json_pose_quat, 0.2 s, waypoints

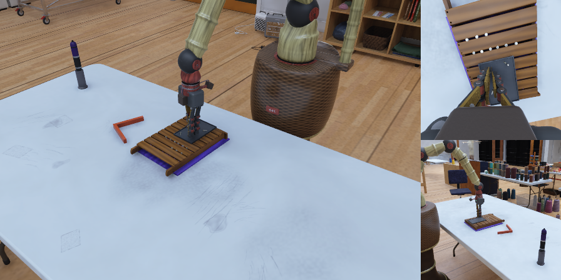R 550 -159 73, 0 -1 -100, -26 -97 0, 6. Base. Camera 1427 565 828, -66 -48 -58, -59 81 0
{"arm": {"position": [0.550, -0.159, 0.073], "rotation": [0.002, 0.992, -0.130, 0.001], "gripper": 0.006}, "base": [0.000, 0.000, 0.000]}

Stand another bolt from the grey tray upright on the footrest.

{"arm": {"position": [0.582, -0.185, 0.073], "rotation": [0.003, 0.934, -0.357, 0.001], "gripper": 0.004}, "base": [0.000, 0.001, 0.000]}
